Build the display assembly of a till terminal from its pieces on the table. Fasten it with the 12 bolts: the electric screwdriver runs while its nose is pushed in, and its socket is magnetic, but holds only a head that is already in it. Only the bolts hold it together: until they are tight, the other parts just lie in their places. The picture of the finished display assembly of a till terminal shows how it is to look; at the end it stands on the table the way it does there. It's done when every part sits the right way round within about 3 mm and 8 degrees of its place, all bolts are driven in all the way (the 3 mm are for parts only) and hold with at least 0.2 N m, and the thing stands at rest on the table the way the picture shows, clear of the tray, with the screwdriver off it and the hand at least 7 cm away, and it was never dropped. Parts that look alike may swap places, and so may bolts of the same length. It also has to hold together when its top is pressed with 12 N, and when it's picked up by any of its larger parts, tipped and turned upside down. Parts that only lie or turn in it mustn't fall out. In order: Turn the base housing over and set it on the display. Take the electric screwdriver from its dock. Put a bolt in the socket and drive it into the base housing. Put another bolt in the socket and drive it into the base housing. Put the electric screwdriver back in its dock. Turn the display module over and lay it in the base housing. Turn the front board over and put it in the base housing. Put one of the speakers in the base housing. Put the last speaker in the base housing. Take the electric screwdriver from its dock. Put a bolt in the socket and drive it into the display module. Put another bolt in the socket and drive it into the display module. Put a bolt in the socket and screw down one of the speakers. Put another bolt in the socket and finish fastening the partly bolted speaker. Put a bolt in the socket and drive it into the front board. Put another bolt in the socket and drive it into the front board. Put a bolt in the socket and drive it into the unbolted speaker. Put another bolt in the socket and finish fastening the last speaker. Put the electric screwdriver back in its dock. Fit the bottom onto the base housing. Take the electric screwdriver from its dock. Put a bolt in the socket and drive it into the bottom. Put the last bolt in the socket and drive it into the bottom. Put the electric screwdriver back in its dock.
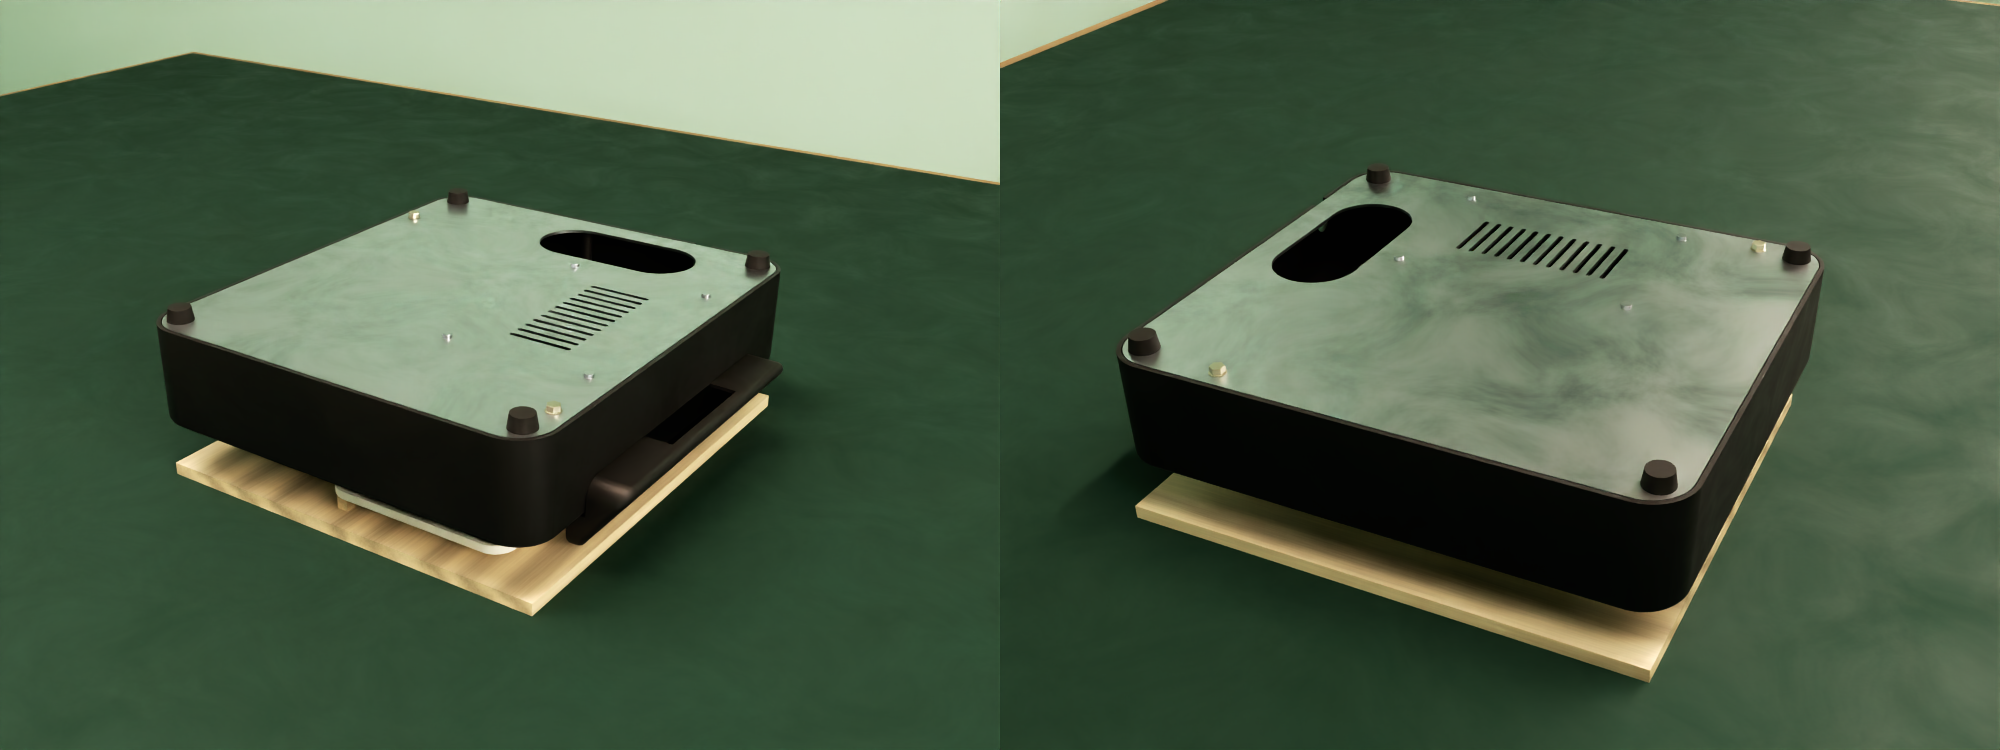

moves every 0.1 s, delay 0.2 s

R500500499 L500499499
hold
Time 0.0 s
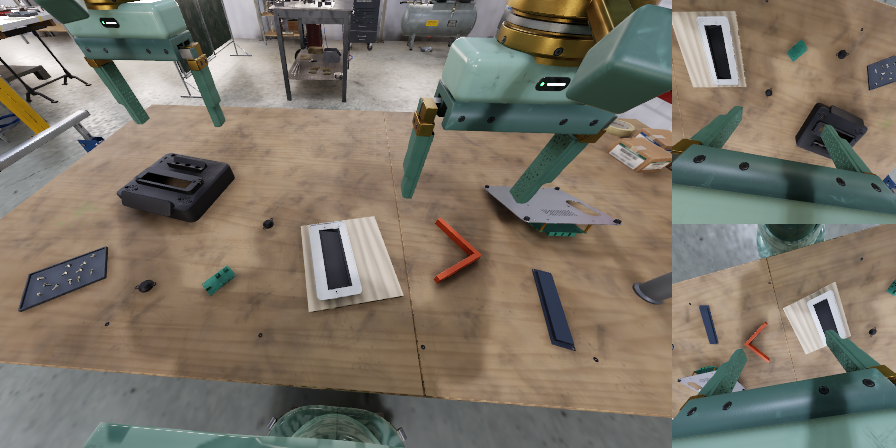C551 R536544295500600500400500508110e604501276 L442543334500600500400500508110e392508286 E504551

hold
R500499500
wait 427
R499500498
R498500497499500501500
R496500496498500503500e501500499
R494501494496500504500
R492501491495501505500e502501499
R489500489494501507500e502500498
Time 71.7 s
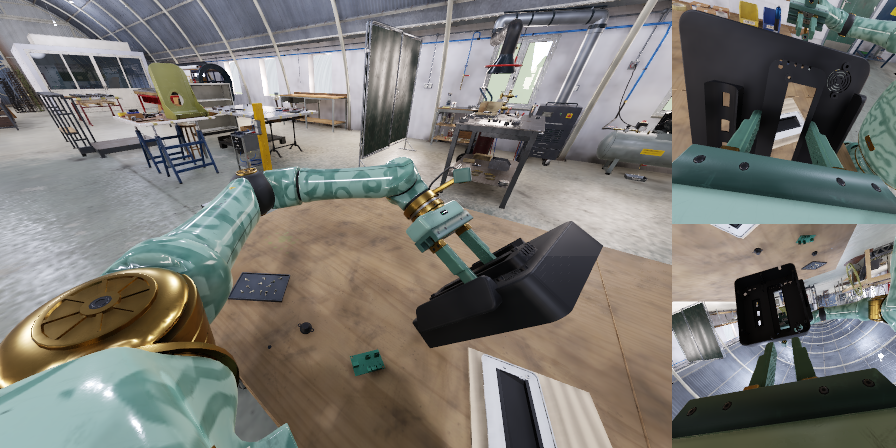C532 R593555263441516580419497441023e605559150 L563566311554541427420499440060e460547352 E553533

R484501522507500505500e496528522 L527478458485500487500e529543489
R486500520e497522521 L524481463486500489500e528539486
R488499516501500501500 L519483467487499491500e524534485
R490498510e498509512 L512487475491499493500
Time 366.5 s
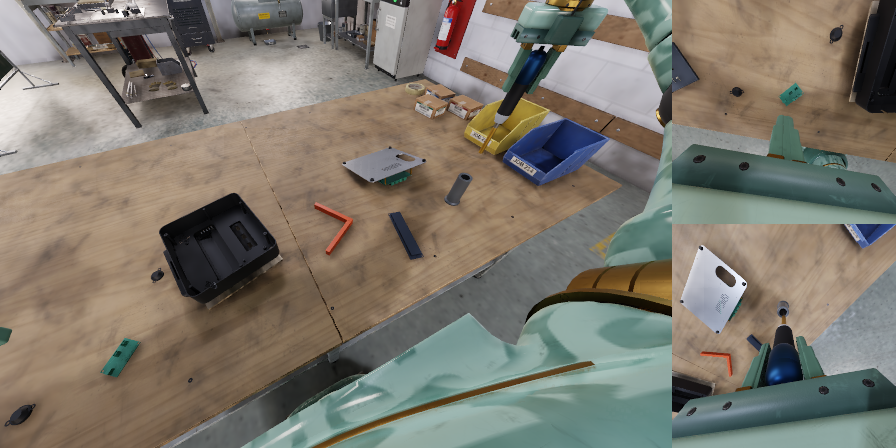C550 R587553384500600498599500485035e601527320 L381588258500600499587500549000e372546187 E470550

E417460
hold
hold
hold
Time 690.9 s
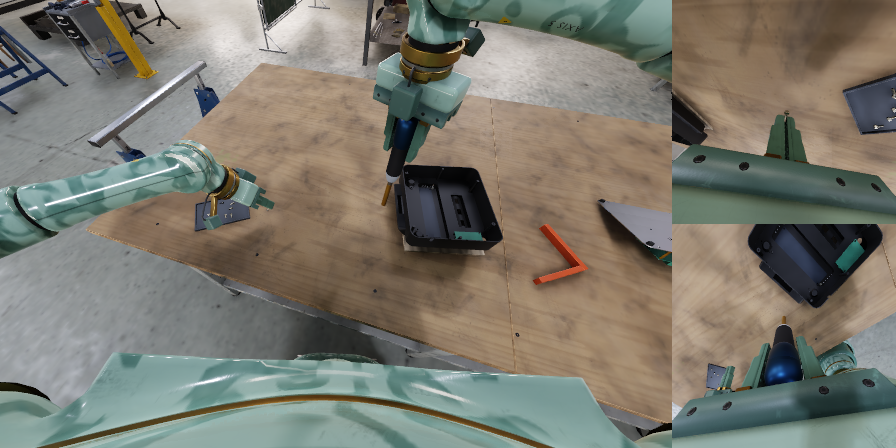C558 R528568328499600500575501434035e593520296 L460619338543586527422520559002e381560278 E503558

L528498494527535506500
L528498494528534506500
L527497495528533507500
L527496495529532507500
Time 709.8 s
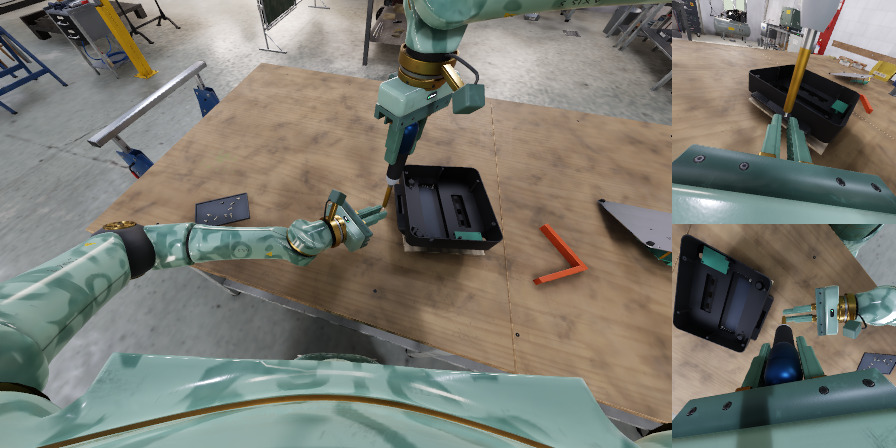C558 R530571330500600499418500443035e590503292 L530613330583524551552500415010e415584290 E503558

R531493489 L492501500490497497503
R541500484 L485501501481493494503
R547506481 L478501503473490491496
R544511484 L471502503466488489500
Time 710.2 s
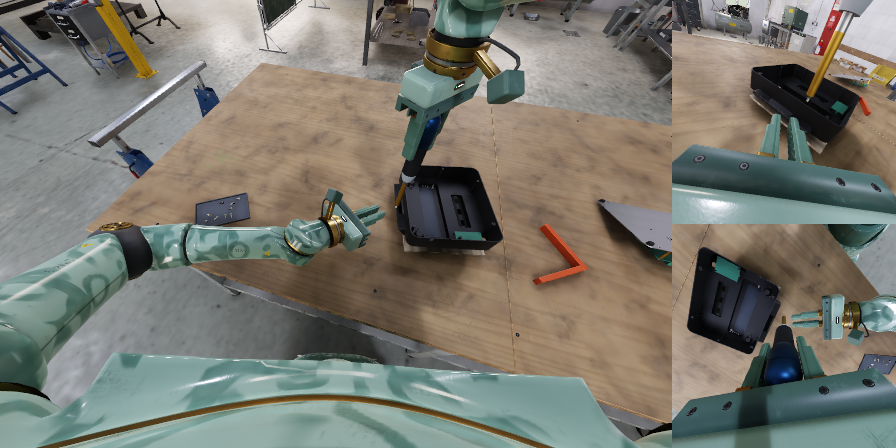C558 R538566327500600499418500443035e597502287 L528613330582525551554493416013e413584289 E503558

R536515491 L467501502463486488500
R524521495 L466502502462484488500
R514526497 L466503501462483489500
R507524498 L466501501463481489500
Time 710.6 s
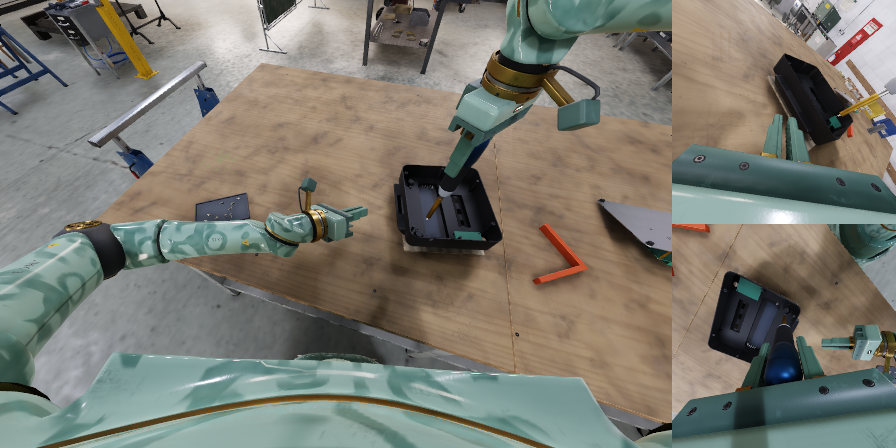C558 R556571322500600500418500443035e612507278 L517614331578537550562450440007e404580288 E503558

R503519499 L465500501463479489500
R500511499 L466501501464478489500
R500503499 L467501502465477490500
R500499499 L468501502466476491500e484483496
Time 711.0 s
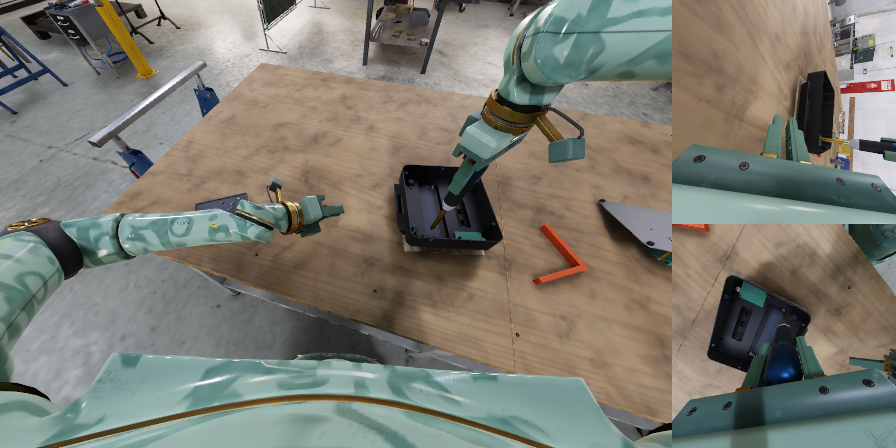C558 R560582321500600499418500443035e616513277 L502615331572552546560420496007e394573285 E503558

L467502502467474492500
L467502501467472492500
L466500500468471492500
L466499500470471493500
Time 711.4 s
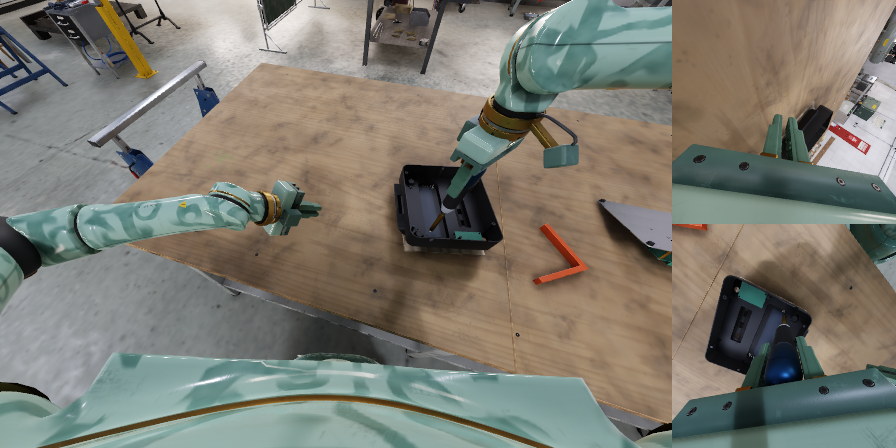C558 R560583321500600499418500443035e616513278 L488616332564565541539426555007e387567282 E503558

L467499501471470494500
L468500501471468495500
L467501501472467495500
L466501502474466496500
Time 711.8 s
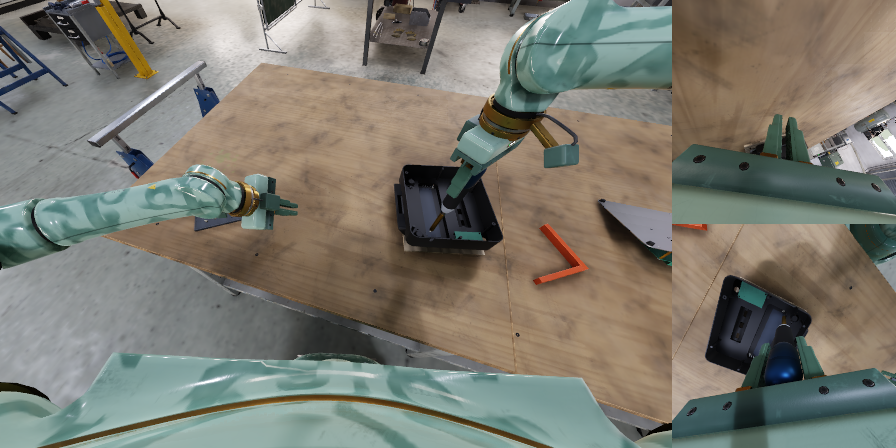C558 R560583321500600499418500443035e616513278 L474616333555576535499458591007e381562278 E503558

L465500503475465497500
L465500502476463497500
L466500501477463498500
L466500501479462499500
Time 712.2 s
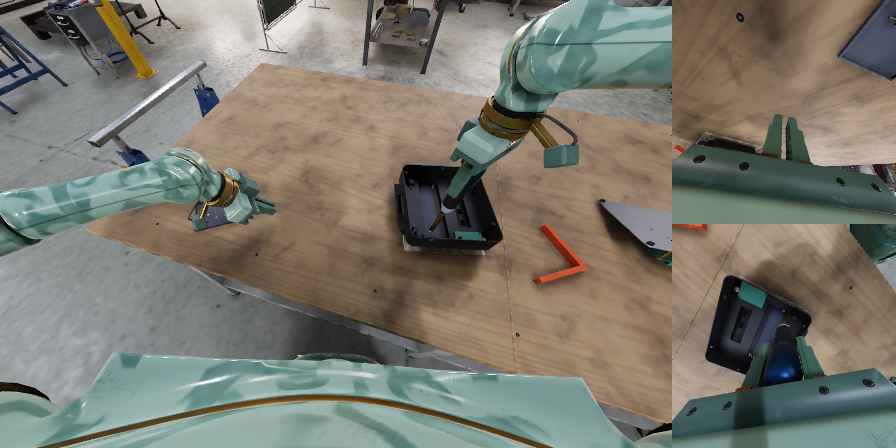C558 R560583321500600499418500443035e616513278 L459616333544585528451496587007e378557275 E503558

L466501501480462500500
L467502501481461500500e497489499
L468502501482460501500
L467501502484459502500
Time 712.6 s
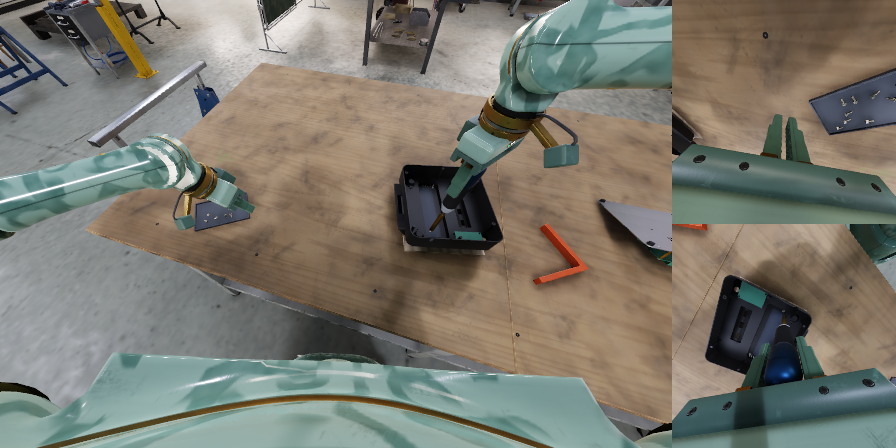C558 R560583321500600499418500443035e616513278 L445616334532592521413520545007e375553273 E503558

L465500503485459503500
L464499503487459504500
L464499502488459505500
L464499500490459506500
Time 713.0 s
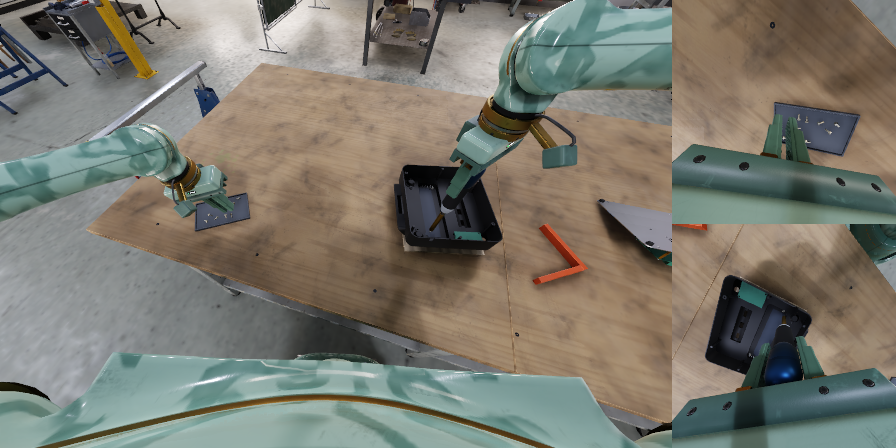C558 R560583321500600499418500443035e616514278 L431617335519597513404522482007e374550273 E503558

L466500499491459506500
L472505499493465506500
L478512499494473505500
L486518500496483503500
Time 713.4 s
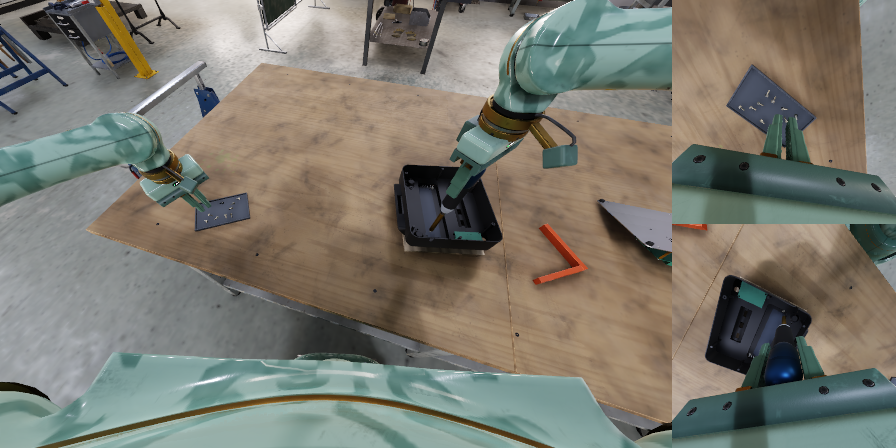C558 R560583321500600499418500443035e616514278 L415617336506600505431508428007e374547273 E503558

L493522500498491502500
L498518499
L499511499
L499505499501500500500
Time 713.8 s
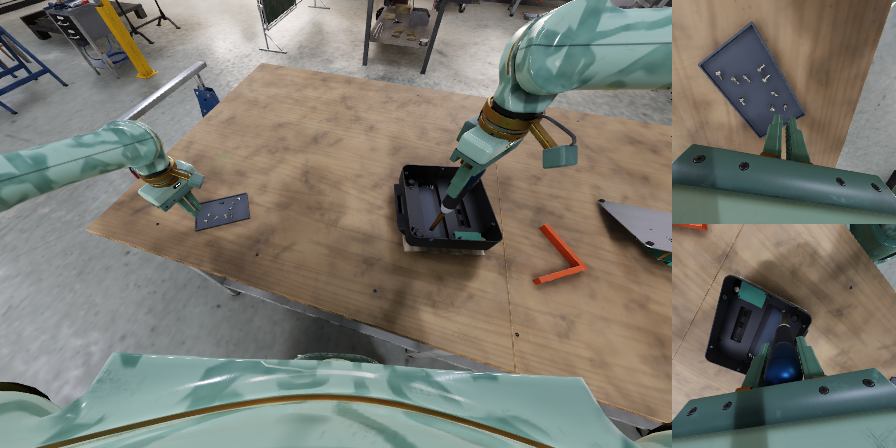C558 R560583321500600499418500443035e616514278 L409624336500600499454500411007e375550275 E503558

L500501499
hold
hold
hold
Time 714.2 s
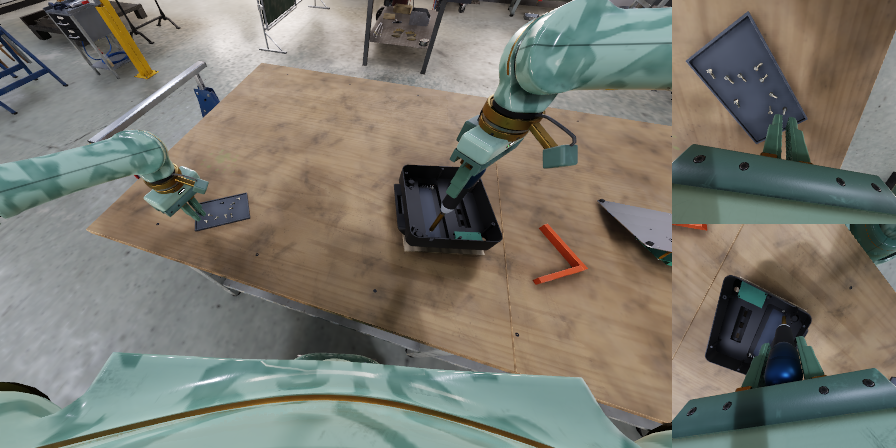C558 R560583321500600499418500443035e616514278 L408628336500600500455500411007e375551275 E503558

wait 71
R500500499
R500502499
R500503499
R500504499
R499504499
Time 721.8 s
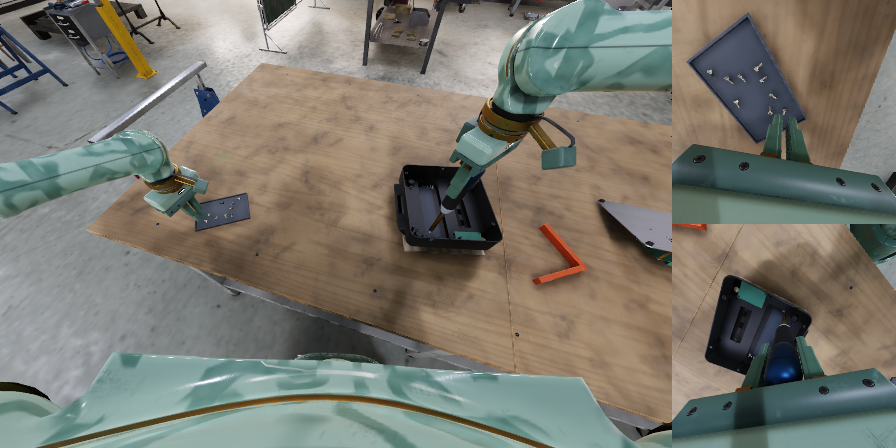C558 R560584321500600499418500443035e616514278 L408628336500600500455500411007e375551275 E503558

R499505500
R499505500
R499505500
R500504500
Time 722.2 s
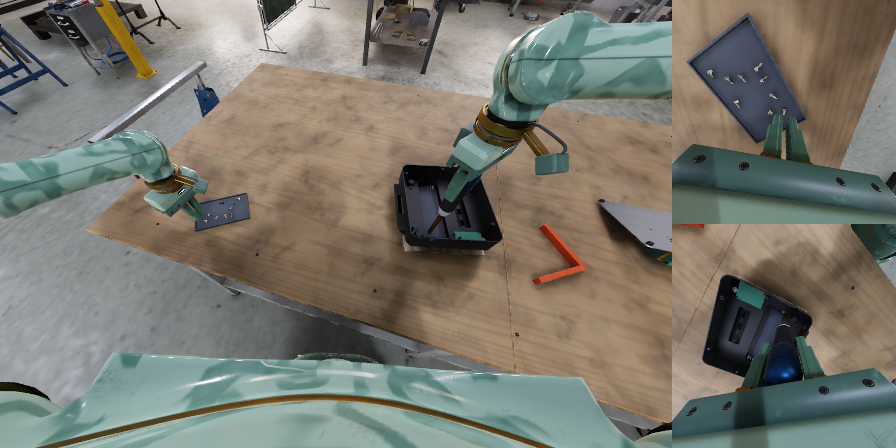C558 R559586321500600499418500443035e616515278 L408628336500600500455500411007e375551275 E503558

R500504500
R500504499
R500498499
hold
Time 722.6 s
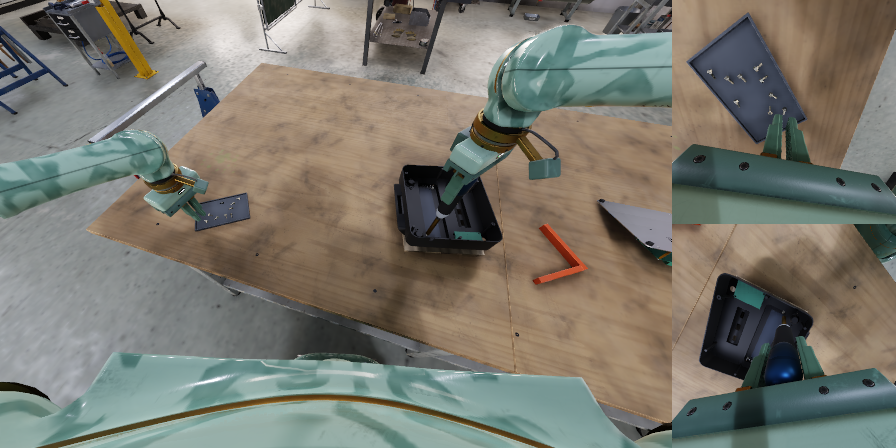C558 R559588321500600499418500443035e616516279 L409628336500600500455500411007e375551275 E503558

hold
hold
hold
hold
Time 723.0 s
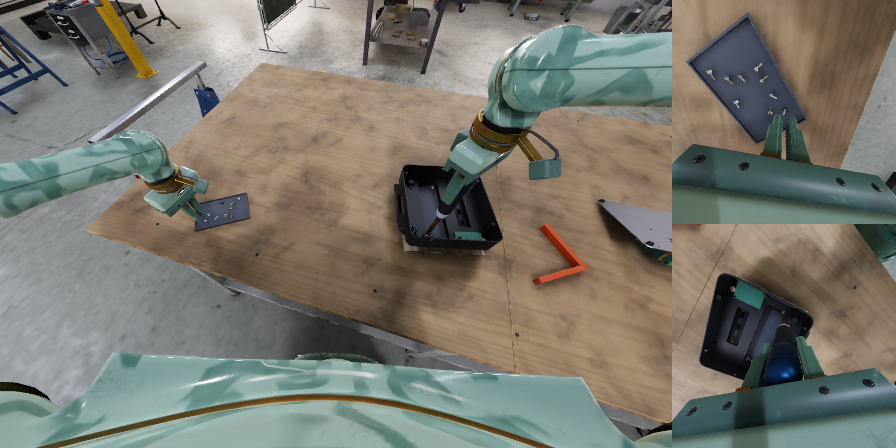C558 R559588321500600499418500443035e616516279 L408628336500600500455500411007e375551275 E503558

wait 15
R500498499
R500497499
hold
hold
R500501500
R500503500
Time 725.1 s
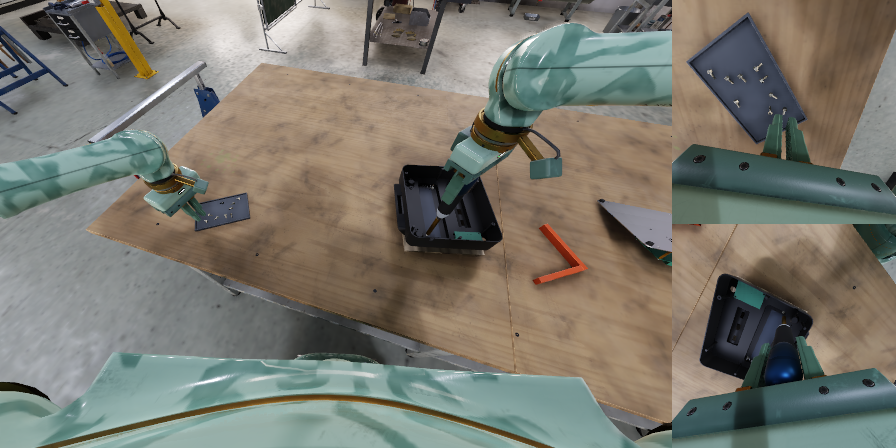C558 R559588321500600499418500443035e616516279 L408628336500600500455500411007e375551275 E503558

R500504499
R500503499
R500501499
R500499499
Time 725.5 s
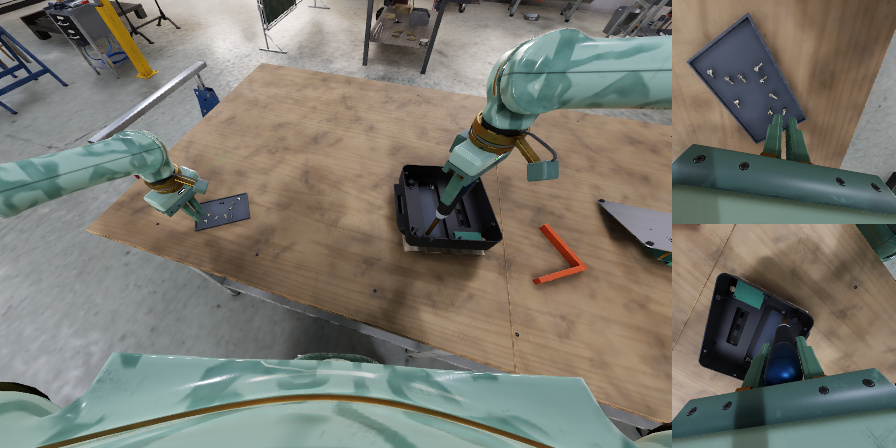C558 R559589321500600499418500443035e616517279 L408628336500600500455500411007e375551275 E503558

hold
R500498500
hold
hold
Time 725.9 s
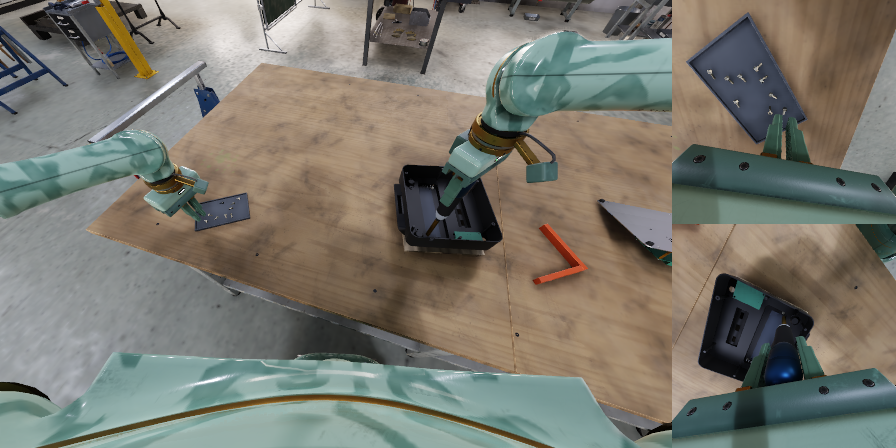C558 R559589321500600499418500443035e616517279 L408628336500600500455500411007e375551275 E503558

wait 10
R500500499
R500502499
R500504499
R500505499
hold
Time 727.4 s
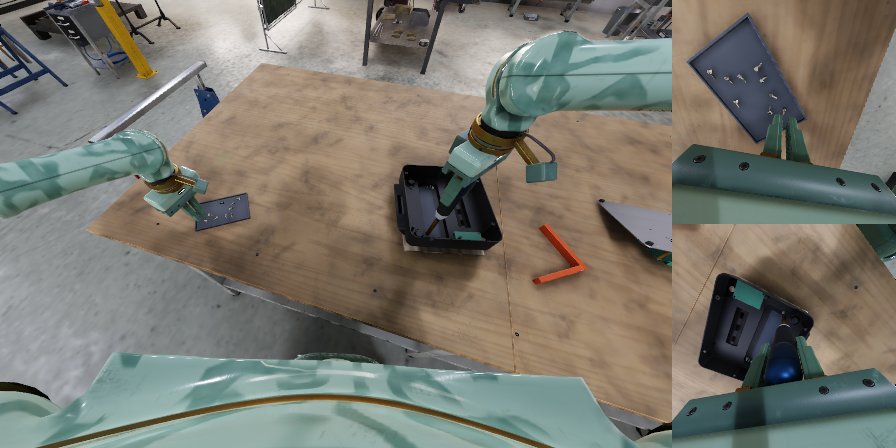C558 R559590321500600500418500443035e616517279 L409628336500600500455500411007e375551275 E503558

R501504499
hold
hold
R500504500
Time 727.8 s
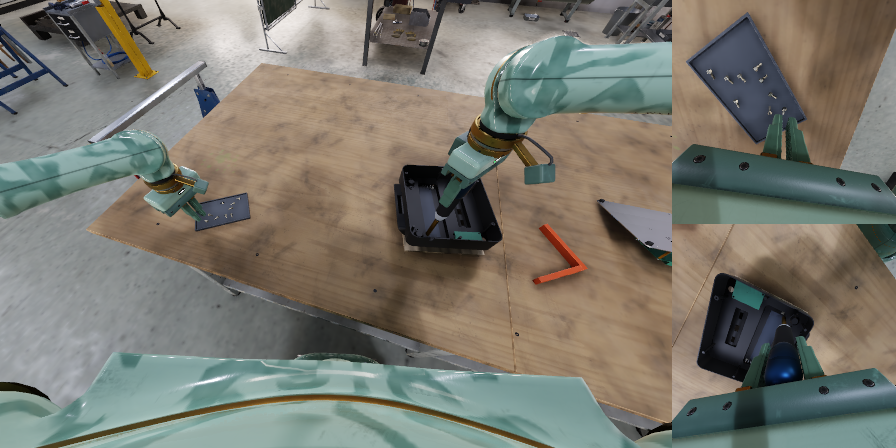C558 R559590321500600499418500443035e616518280 L409628336500600500455500411007e376551275 E503558

R500504500
hold
R501504500
hold
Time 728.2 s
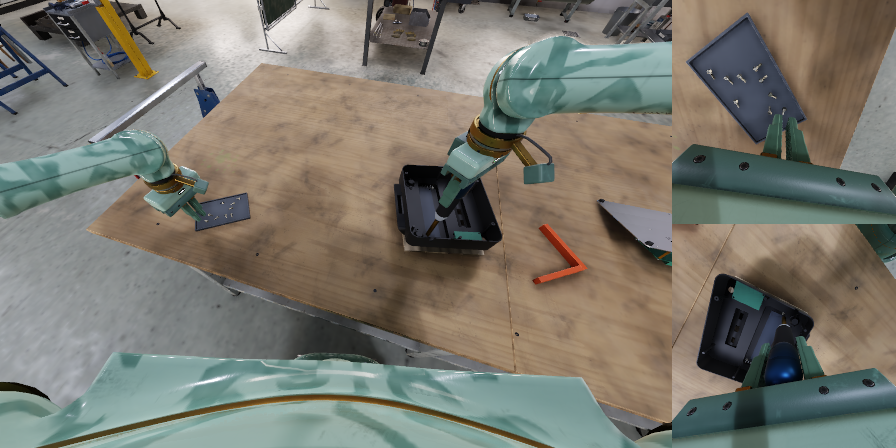C558 R559590321501600499418500443035e616518280 L409628336500600500455500411007e376551275 E503558

hold
R500505500
hold
hold
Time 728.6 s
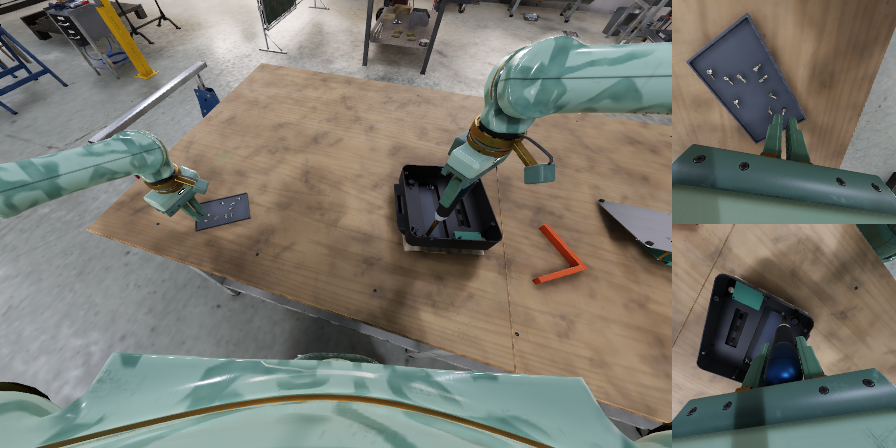C558 R559590321500600499418499443035e616518280 L409628336500600500455500411007e375551275 E503558

hold
hold
hold
hold
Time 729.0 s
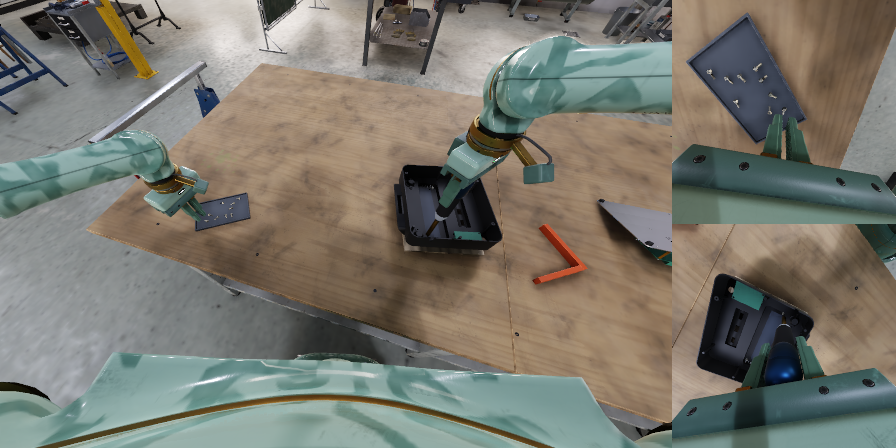C558 R559590321501600499418500443035e616518280 L409628336500600500455500411007e376551275 E503558

Re506516499
hold
hold
R501504500
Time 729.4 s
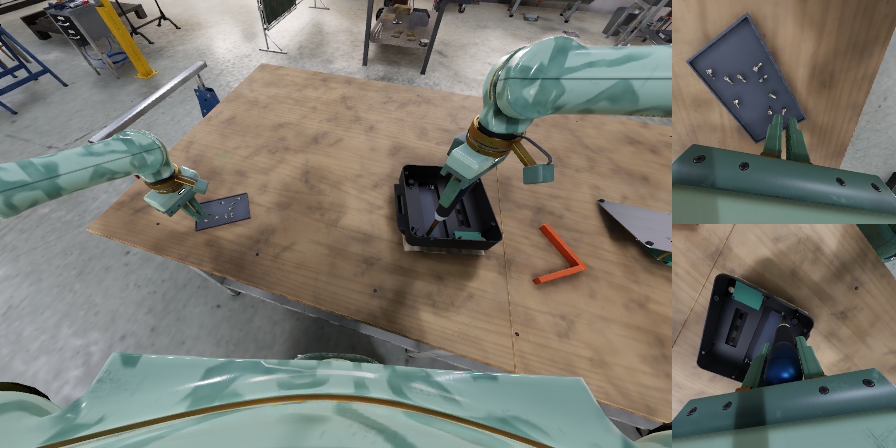C558 R559590321501600499418500443035e616519280 L409628336500600500455500411007e376551275 E503558

hold
hold
hold
hold
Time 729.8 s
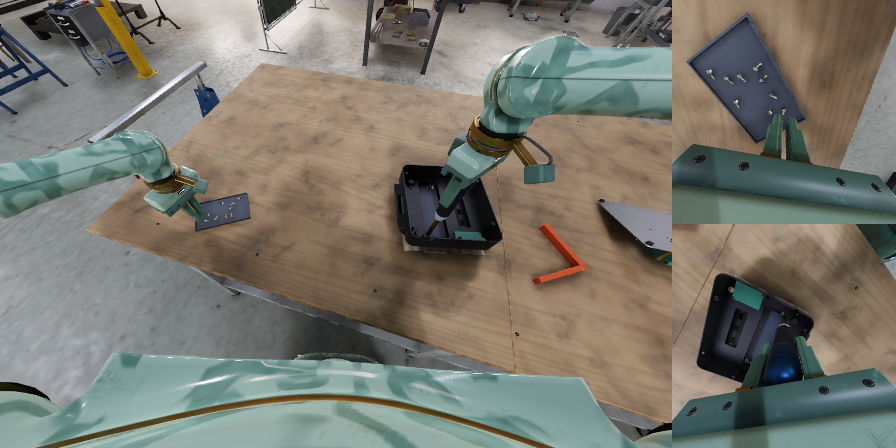C558 R559590321500600499418500443035e617521280 L409627336500600500455500411007e375551275 E503558

hold
R501505500
hold
hold
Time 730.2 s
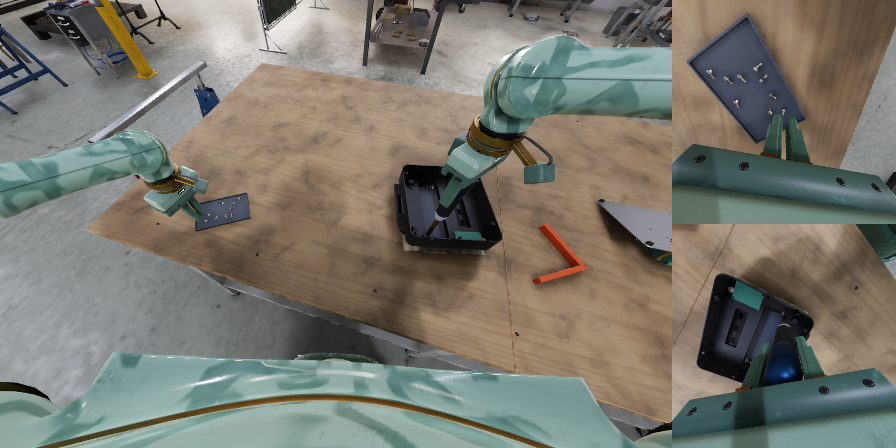C558 R559590321500600499418500443035e617521280 L409627336500600500455500411007e375551275 E503558

hold
hold
hold
hold
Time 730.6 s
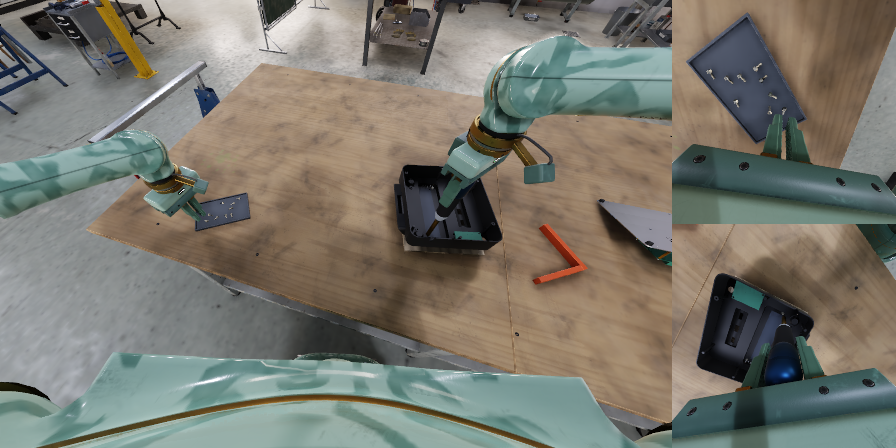C558 R559590321500600499418500443035e617521280 L409627336500600500455500411007e375551275 E503558

hold
hold
R501503500
R501499500
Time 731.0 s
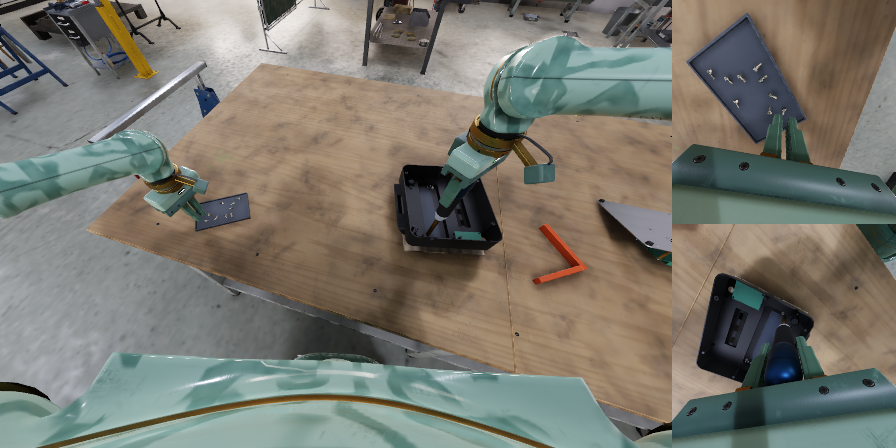C558 R559590321500600499418500443035e617521280 L409627336500600500455500411007e375551275 E503558

R501495500
R501494500
R500492500
R500490499
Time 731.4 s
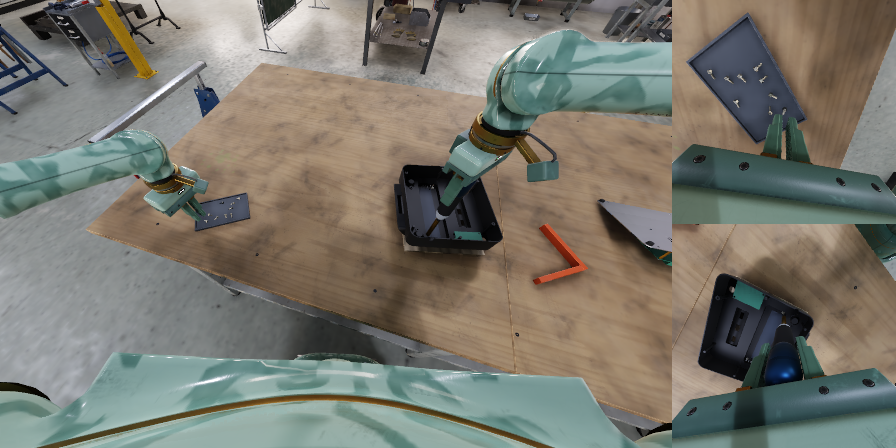C558 R559589321500600499418500443035e617520279 L408627336500600500455500411007e375551275 E503558

R500491498
hold
hold
hold
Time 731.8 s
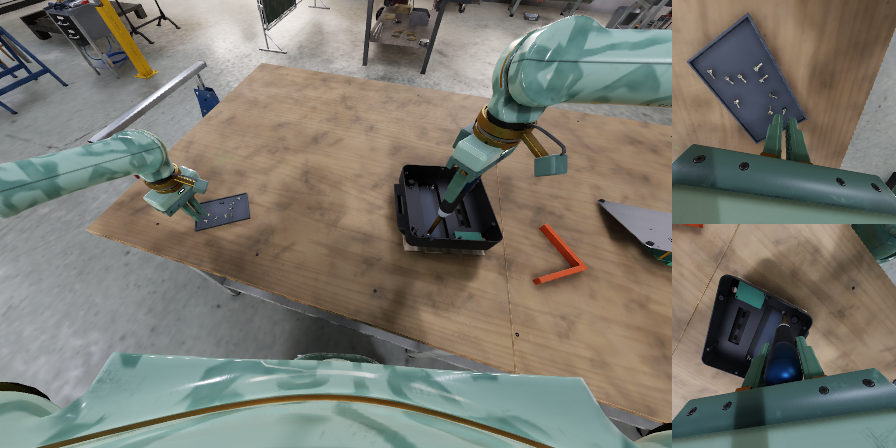C558 R560586321500600499418500443035e617519279 L408627336500600500455500411007e375551275 E503558

hold
hold
hold
hold
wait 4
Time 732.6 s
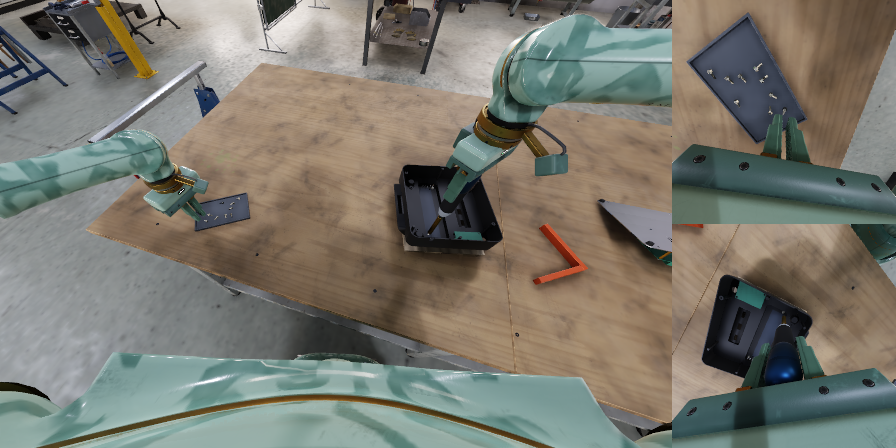C558 R560586321500600499418500443035e617519279 L408627336500600500455500411007e375551275 E503558

hold
hold
hold
hold
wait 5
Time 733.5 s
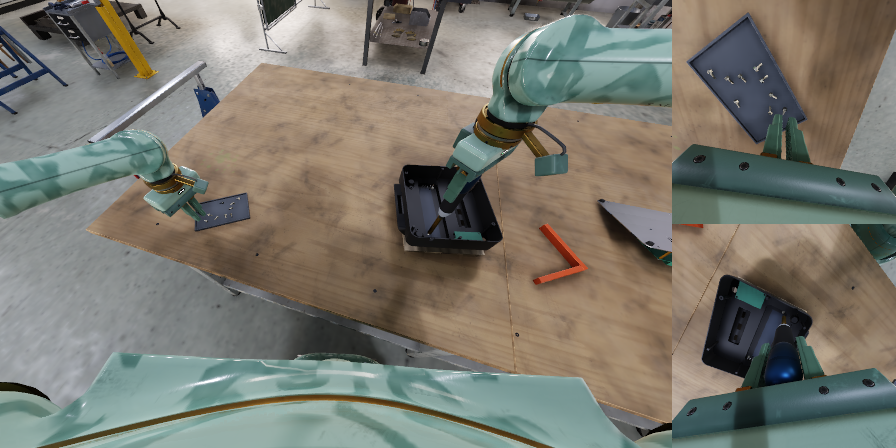C558 R560586321500600499418500443035e617519279 L408627336500600500455500411007e375551275 E503558

hold
hold
hold
hold
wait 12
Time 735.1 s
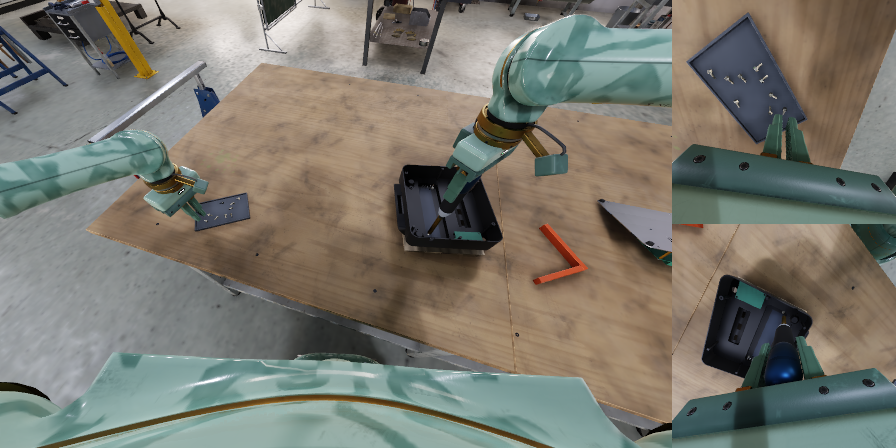C558 R560586321500600499418500443035e617519279 L408627336500600500455500411007e375551275 E503558

hold
hold
hold
hold
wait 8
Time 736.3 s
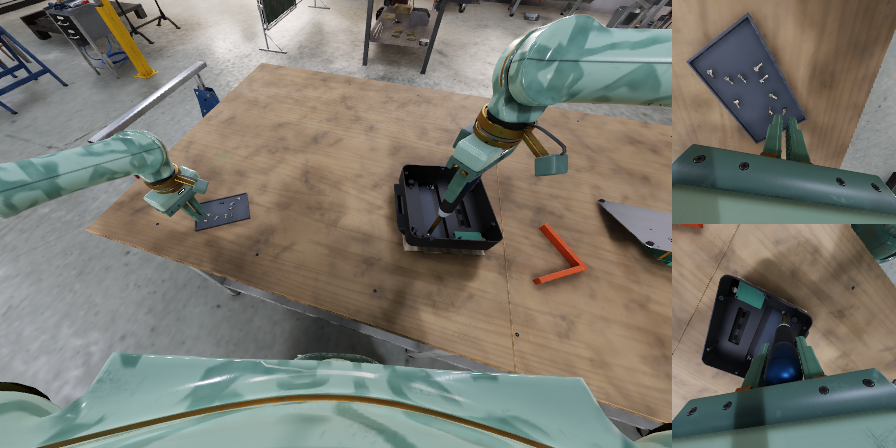C558 R560586321500600499418500443035e617519279 L408627336500600500455500411007e375551275 E503558

hold
hold
hold
hold
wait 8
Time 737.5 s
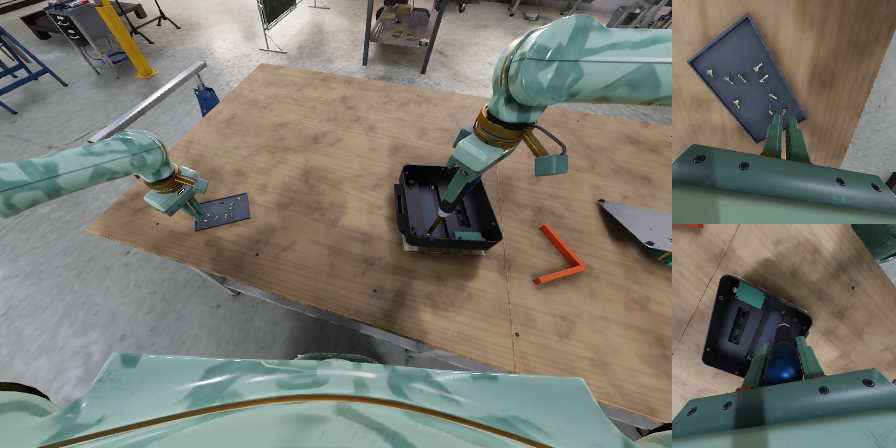C558 R560586321500600499418500443035e617519279 L408627336500600500455500411007e375551275 E503558

hold
R500500500
R499502500
R499504500
R500504500
R500505500
R500505499
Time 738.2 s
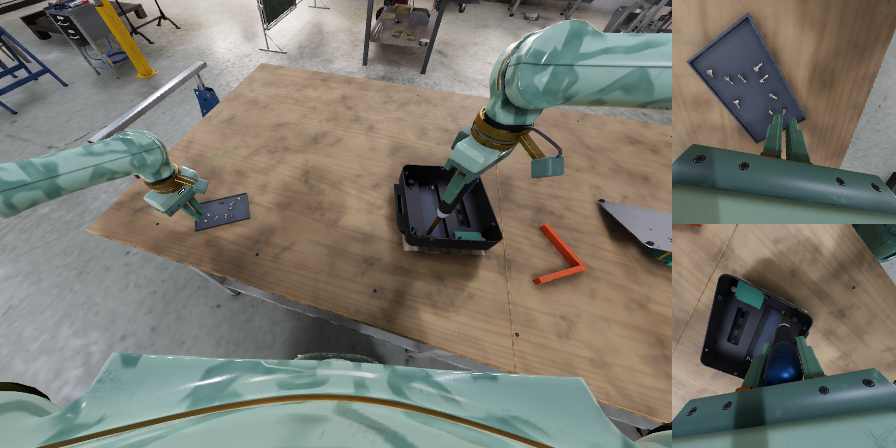C558 R559587321500600499418500443035e617519279 L408627336500600500455500411007e375551275 E503558

R500504499
R500498499
R500499500
hold
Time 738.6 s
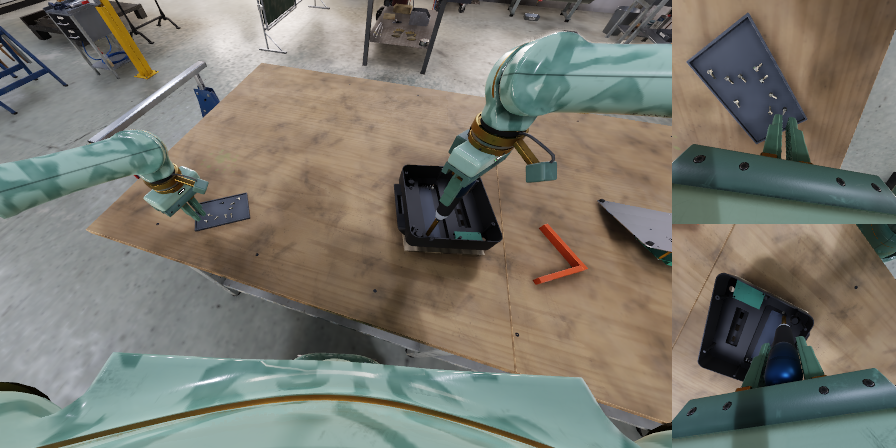C558 R559589321500600499418500443035e617520280 L408627336500600500455500411007e375551275 E503558

hold
R500499499
hold
hold
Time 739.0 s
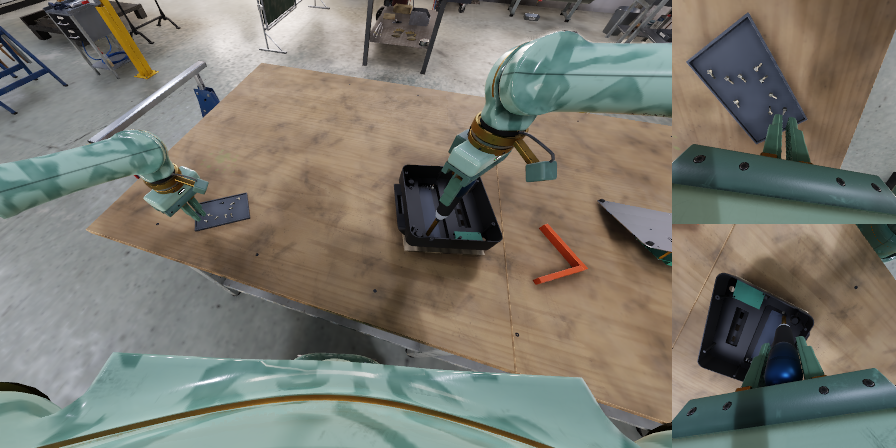C558 R559589321500600499418500443035e617520280 L409628336500600500455500411007e375551275 E503558

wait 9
R500501499
R500503499
R500504499
R500504500
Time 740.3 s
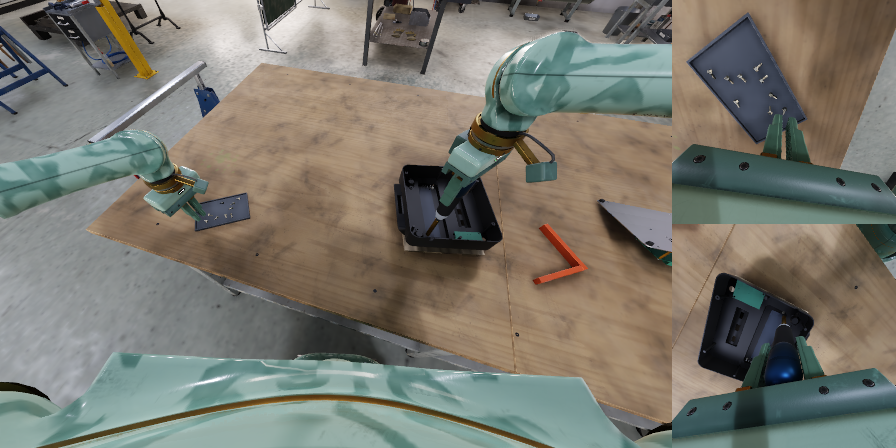C558 R559590321500600499418500443035e617520280 L409627336500600500455500411007e375551275 E503558

hold
R500503499
R501504499
hold
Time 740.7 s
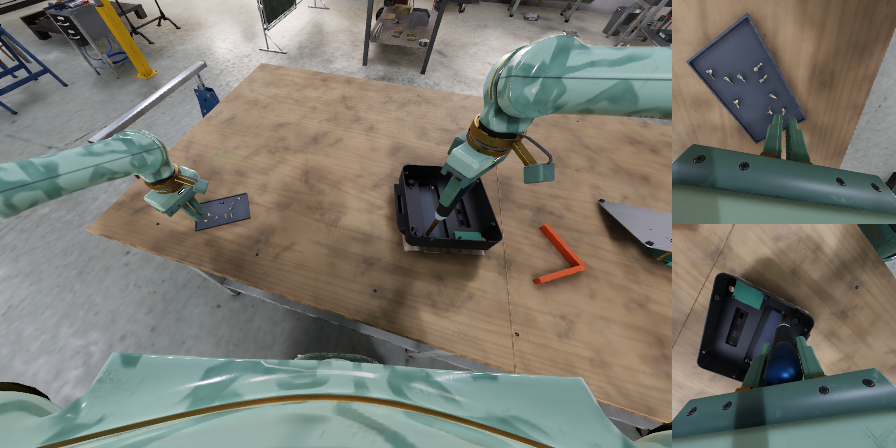C558 R559590321501600499418500443035e617521280 L409628336500600500455500411007e375551275 E503558

hold
R500504500
hold
R500504499
